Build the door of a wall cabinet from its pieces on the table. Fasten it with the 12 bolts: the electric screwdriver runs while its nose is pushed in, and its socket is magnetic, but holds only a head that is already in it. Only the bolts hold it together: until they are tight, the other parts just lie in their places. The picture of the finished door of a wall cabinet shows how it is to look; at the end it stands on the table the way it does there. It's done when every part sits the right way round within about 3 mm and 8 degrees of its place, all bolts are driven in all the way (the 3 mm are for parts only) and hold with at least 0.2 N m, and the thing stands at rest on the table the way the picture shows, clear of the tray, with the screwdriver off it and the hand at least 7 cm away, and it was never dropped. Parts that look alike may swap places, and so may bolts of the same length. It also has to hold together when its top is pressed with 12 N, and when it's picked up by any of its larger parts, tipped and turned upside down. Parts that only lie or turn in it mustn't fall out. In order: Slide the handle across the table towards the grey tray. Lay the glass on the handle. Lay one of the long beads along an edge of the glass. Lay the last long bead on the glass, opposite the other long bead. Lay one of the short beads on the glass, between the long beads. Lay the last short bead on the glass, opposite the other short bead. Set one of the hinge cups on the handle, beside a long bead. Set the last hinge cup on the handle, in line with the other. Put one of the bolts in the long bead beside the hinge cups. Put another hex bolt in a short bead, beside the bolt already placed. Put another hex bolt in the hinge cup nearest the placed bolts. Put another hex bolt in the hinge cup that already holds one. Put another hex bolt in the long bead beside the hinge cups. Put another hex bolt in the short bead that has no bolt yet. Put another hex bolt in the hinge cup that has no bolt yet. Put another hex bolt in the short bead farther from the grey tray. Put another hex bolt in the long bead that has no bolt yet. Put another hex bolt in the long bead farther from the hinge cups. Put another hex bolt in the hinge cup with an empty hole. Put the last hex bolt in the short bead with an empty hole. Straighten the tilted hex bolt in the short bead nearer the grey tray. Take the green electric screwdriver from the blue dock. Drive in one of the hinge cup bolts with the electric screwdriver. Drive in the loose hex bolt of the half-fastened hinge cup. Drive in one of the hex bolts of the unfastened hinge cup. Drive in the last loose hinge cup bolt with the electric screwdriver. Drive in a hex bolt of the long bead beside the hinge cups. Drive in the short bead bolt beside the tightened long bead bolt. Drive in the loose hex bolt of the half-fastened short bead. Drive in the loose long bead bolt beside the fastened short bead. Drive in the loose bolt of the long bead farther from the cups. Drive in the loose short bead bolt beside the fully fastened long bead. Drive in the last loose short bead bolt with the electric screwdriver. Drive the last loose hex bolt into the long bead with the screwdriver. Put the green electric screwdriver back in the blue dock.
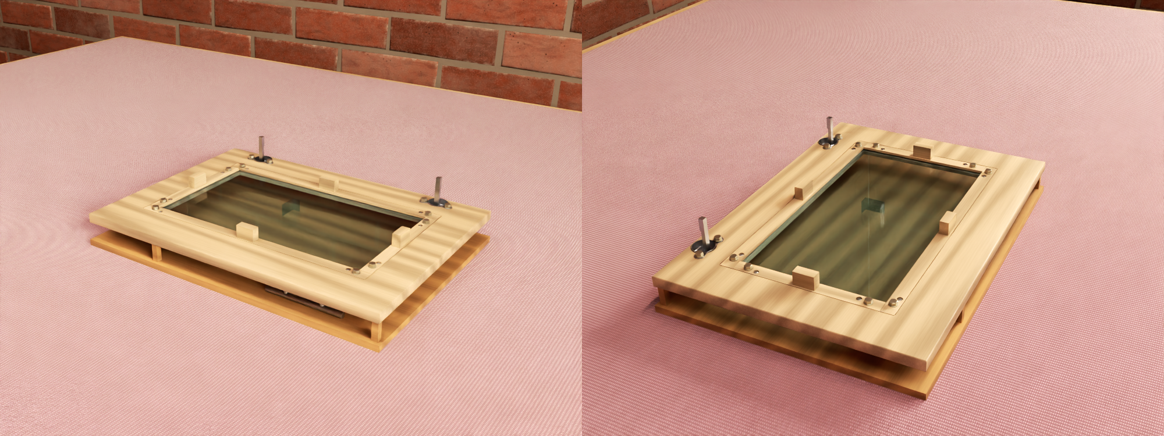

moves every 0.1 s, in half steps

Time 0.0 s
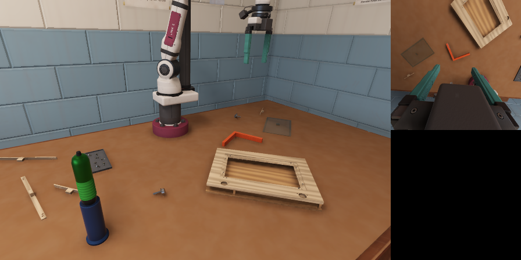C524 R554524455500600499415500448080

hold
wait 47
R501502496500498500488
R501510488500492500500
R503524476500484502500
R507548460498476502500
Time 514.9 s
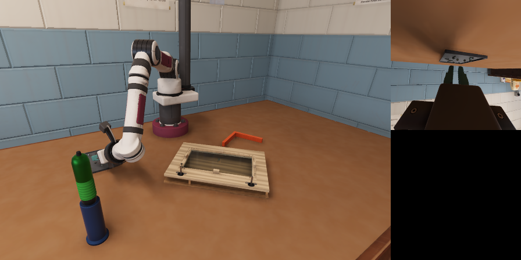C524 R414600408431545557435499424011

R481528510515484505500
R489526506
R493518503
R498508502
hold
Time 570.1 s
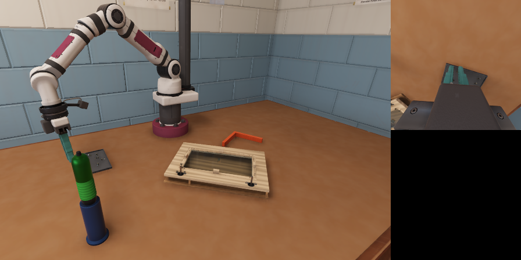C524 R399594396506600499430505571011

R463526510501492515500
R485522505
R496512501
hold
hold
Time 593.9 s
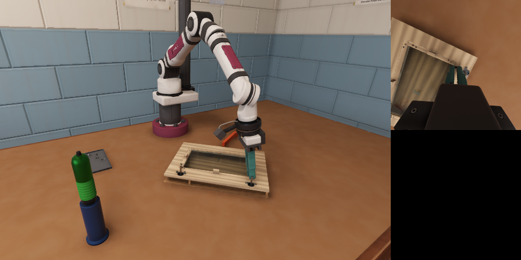C524 R542596380518598500512498401006

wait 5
R500502498
R498504498
R498504500
R500504500
R502504500
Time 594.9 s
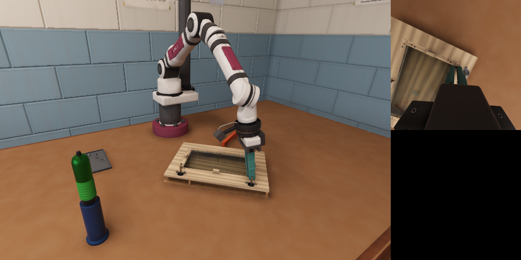C524 R542597380518598501512498401006

R504502501
hold
R500500500
hold
hold
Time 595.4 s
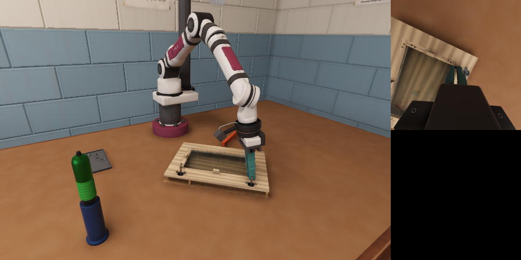C524 R542598380518598500512498401006

hold
R500502500
hold
hold
hold
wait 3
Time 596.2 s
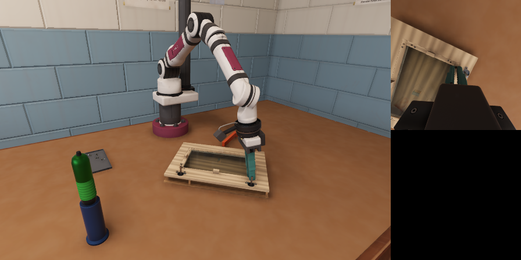C524 R542598380518598500512498401006

R500502500500500500514
R500502500500500500505
R500500500
hold
hold
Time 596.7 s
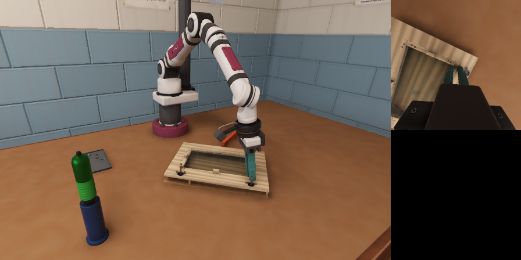C524 R542598380518598501512498401011

hold
hold
hold
hold
hold
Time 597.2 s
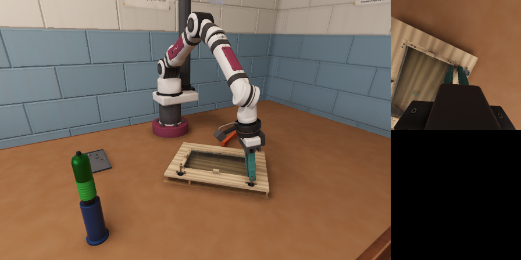C524 R542598380518598500512498401011

hold
hold
hold
hold
hold
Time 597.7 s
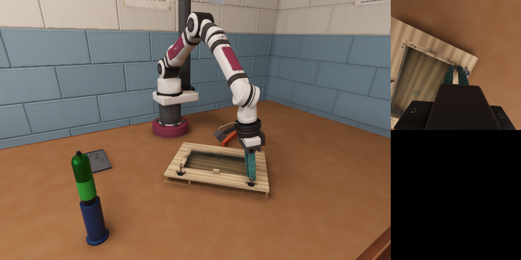C524 R542598380518598500512498401011

hold
hold
hold
hold
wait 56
R498488500500502500500
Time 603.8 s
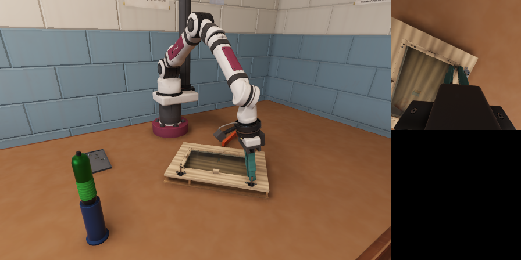C524 R542598380518598500512498401011

R494470499500504500500
R472464496506516499500
R444468492513534497500
R424478490517548496500
R414484489521554496500
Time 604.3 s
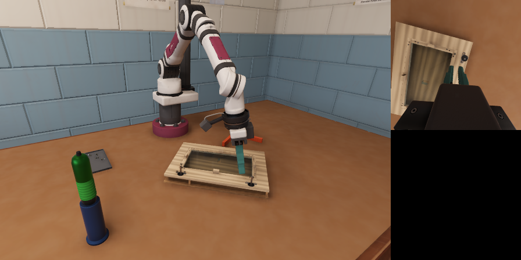C524 R534590379520598503494504400011

R410490492523556499500
R411494497523558497500
R412496499523558497500
R412496501523558497500
R411498503523556497500
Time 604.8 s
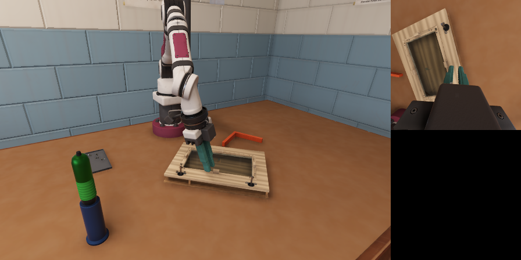C524 R508588378529595510442526422011

R413498505524556495500
R417500506524556495500
R418502509524556495500
R422502512524556495500
R423502516524556493500
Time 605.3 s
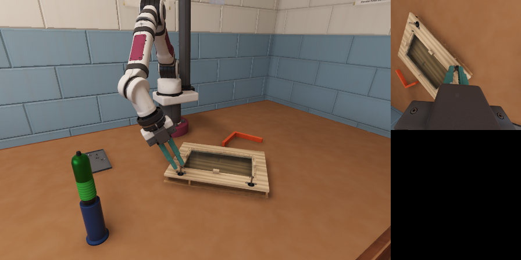C524 R486588380540591512415542468011

R424502518524556491500
R424504520524556491500
R425506523524554491500
R425506525523554489500
R427504527523554489500
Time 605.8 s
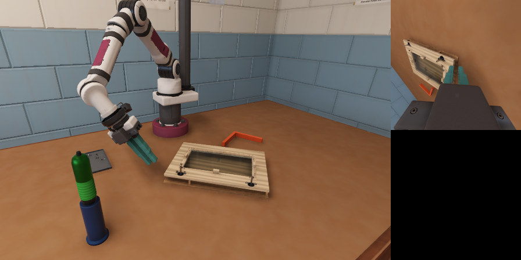C524 R468589385553585507416551517011

R428506527523554487500
R433506526524554485500
R432506528524554485500
R434506531522552484500
R433508534522552482500
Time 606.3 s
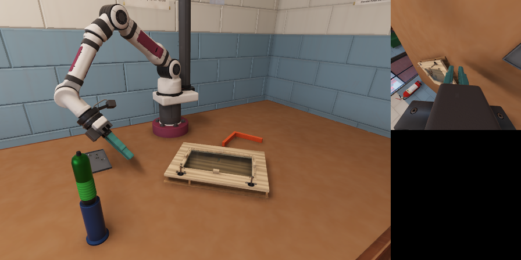C524 R449590393565576493445553565011

R435508535523552480500
R437508533521552480500
R439508534521552478500
R439510534519552478500
R441510536520552476500
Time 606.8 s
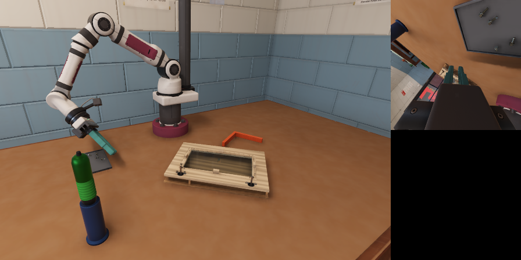C524 R432592403571565473494544590011

R443510537518552475500
R444510539516550473500
R448512542517550471500
R450514542515550470500
R452514543513550470500
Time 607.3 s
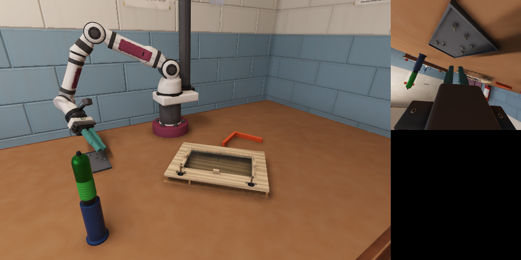C524 R416595415567551446551523583011

R456516542513546470500
R458520540511542470500
R470526526507532477500
R485530513505520487500
R495528503503510495500
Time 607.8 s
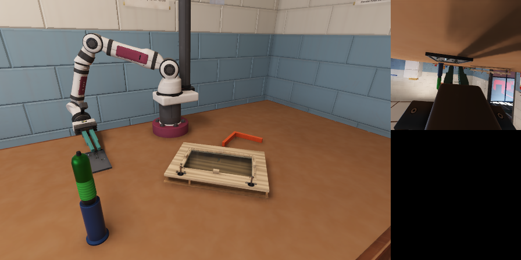C524 R408601424556541428578502562011

R500522498
R503512497500500500500
hold
R500500500
hold
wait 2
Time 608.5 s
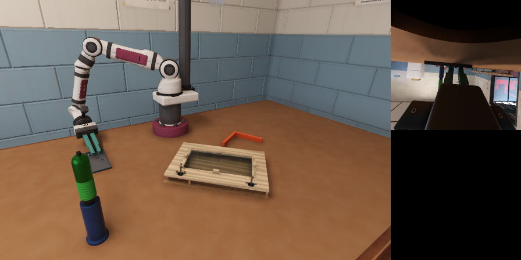C524 R408604423556541428579501561011

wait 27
R498500500500500500489
hold
hold
hold
hold
hold
hold
hold
hold
hold
hold
R500500502500500500514
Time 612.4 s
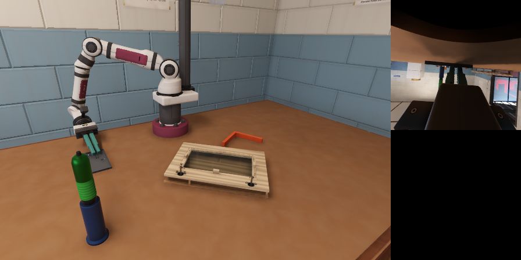C524 R408604423556541428579501561006

R500500502500500500506
R500500500
hold
hold
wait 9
R500500500500500500488
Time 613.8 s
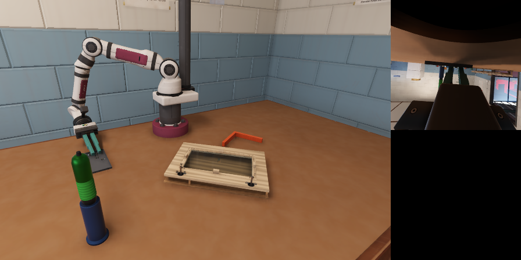C524 R408604423556541428579501561012

hold
hold
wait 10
R500498500
R500484498500498500500
R505468495502494502500
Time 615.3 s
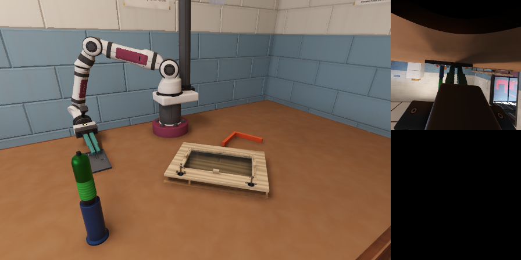C524 R408603423556541428579501562006

R520462482502482511500
R537466469502466519500
R553472456503454525500
R558476449502450527500
R560482450502448529500
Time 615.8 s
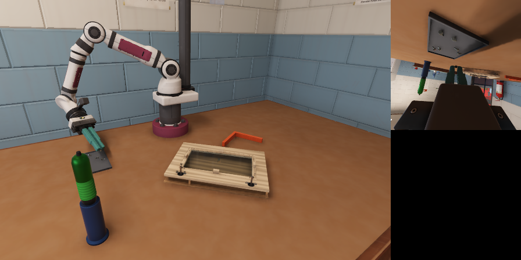C524 R418594414566555449555511583006

R561486456500448529500
R564488459498448528500
R571488458496448528500
R573488457494448527500
R573490459492448527500
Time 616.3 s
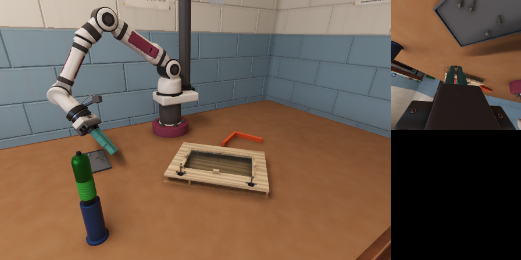C524 R433591403567571478511520597006

R574490461492446527500
R578490464491446525500
R581492465489448524500
R583492465487448522500
R585494467487448522500
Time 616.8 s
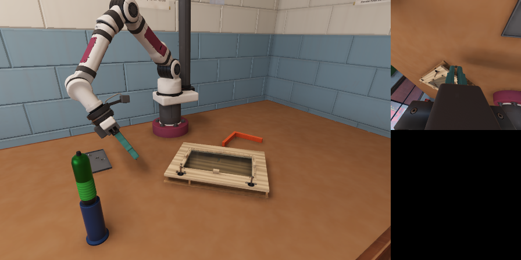C524 R453589393552586502458523588006

R586494470485446521500
R590496475484446519500
R593498475482446517500
R597500478482448517500
R598500481480448516500
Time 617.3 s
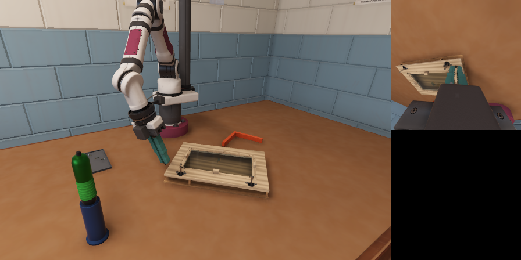C524 R480588384528595510415520549006

R601500487481448514500
R604500492481448512500
R606500494479448510500
R605500496479450510500
R606500501480452508500
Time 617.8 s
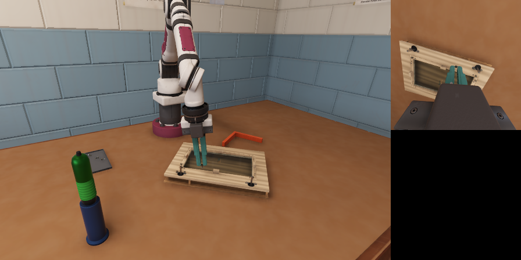C524 R507587381512599502401512500006

R606500503480452506500
R609504507480452506500
R610508512481454504500
R603514516481456502500
R590520518484460500500
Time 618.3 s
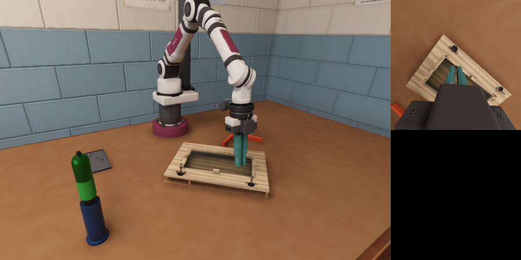C524 R536589383507599488409501458006

R563526514489472502500
R533530507494486501500
R514528503498494500500
R504520501
R498510500
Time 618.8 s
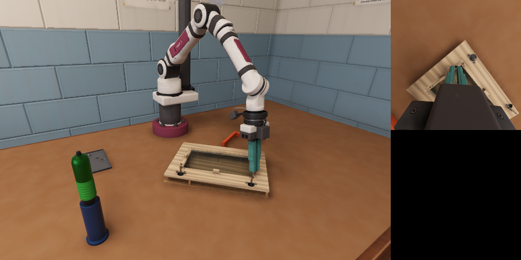C524 R545595385508598484416498445006

R498504500
hold
hold
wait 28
R498502500500510498500
R498504500501518496500
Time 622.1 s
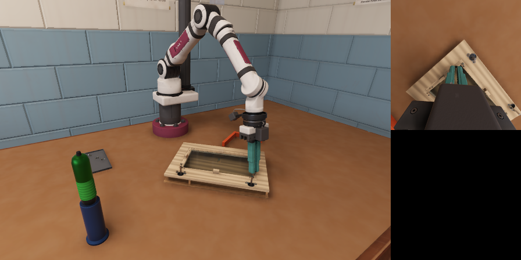C524 R545596385508598484415499448006

R498506500501516496500
R498506500
hold
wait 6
R502502502
R502504502
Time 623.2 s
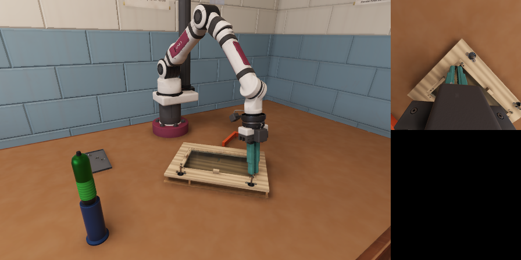C524 R544597385509598484411500454006

hold
R500504500
R498504500
R497504497
hold
